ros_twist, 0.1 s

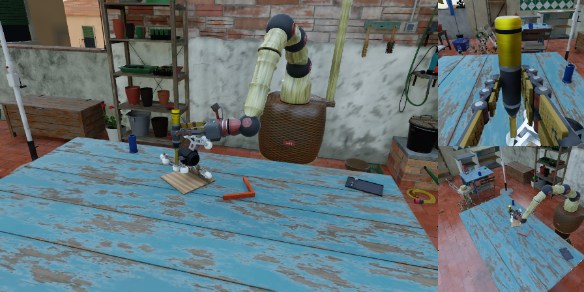R 687 -425 265, 2 -98 -19, -100 -3 1, 30. Base. Camera 1643 -17 664, -89 -23 -41, -25 97 2

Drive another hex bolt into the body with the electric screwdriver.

twist: {linear: {x: -0.001, y: 0.000, z: -0.004}, angular: {x: 0.00, y: 0.00, z: 0.00}}
gripper: {position: 0.000}
cmd_vel: {linear: {x: 0.000, y: 0.000}, angular: {z: 0.00}}
